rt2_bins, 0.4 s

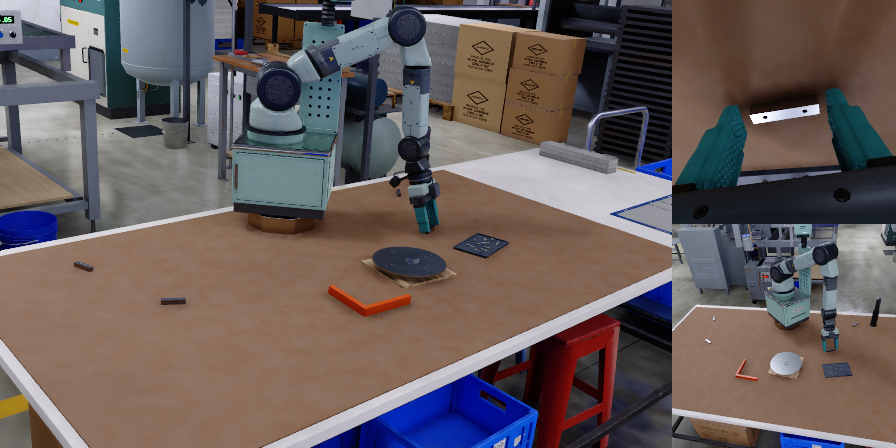R -36 411 20, 13 29 -95, -92 39 0, 64. Camera 1976 261 739, -94 -5 -35, -8 99 7

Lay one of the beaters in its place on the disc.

0 129 130 126 83 147 126 80
